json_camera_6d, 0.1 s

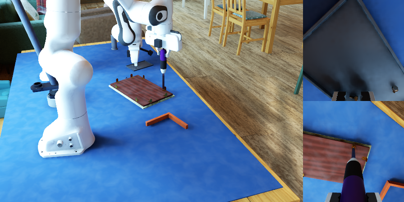R 59 -233 1522, 2 87 49, 77 30 -57, 31. L -98 -241 1955, 2 88 48, -3 48 -88, 18. Camera 758, -2 -87 -49
{"right": {"position": [0.059, -0.233, 1.522], "rotation": [0.640, -0.382, 0.667, 0.768, 0.301, -0.566], "gripper": 0.031}, "left": {"position": [-0.098, -0.241, 1.955], "rotation": [0.999, -0.004, -0.033, -0.027, 0.483, -0.875], "gripper": 0.018}}

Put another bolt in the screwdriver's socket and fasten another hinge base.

{"right": {"position": [0.058, -0.232, 1.522], "rotation": [0.641, -0.382, 0.666, 0.768, 0.301, -0.566], "gripper": 0.000}, "left": {"position": [-0.098, -0.238, 1.956], "rotation": [0.999, -0.006, -0.033, -0.026, 0.484, -0.875], "gripper": 0.018}}
